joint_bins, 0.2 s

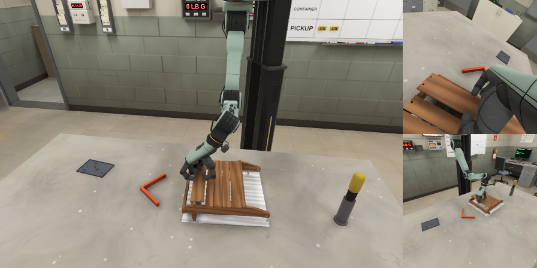R joints -61 32 75 -31 -95 83, 477 522 97, -2 18 -98, 90 -42 -10, 26, tips 22 26 129, 22 87 130, 8 54 75, -14 52 67. Torso joints 633. Base. Camera 716 1216 768, -29 -80 -53, -94 34 -1

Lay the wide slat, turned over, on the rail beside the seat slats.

127 127 121 126 134 132 24 128 128 128 128 128 128 128 128 128 128 128 128 128 128 128 128
